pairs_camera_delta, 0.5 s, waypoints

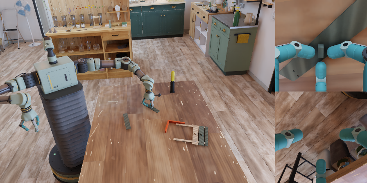R -701 249 1504, 5 86 51, 95 -20 24, 64, tips 0 -40 142, 35 20 142, -35 20 141. L 103 130 1943, 6 86 51, 42 44 -79, 22, tips 0 19 133, 17 -10 133, -16 -10 133. Base. Camera 1112, -6 -86 -51

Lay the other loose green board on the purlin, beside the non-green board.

R: position x=+0 y=+0 z=+0 rotation rx=+0.1 ry=+0.0 rz=-0.1 thumb thumb_x=+0 thumb_y=+0 thumb_z=+0 index index_x=+0 index_y=+0 index_z=+0 middle middle_x=+0 middle_y=+0 middle_z=+0 | L: position x=-32 y=-28 z=-51 rotation rx=-0.8 ry=-12.2 rz=-7.1 grip=+9 thumb thumb_x=+0 thumb_y=+5 thumb_z=+0 index index_x=+4 index_y=-3 index_z=+0 middle middle_x=-5 middle_y=-3 middle_z=+0
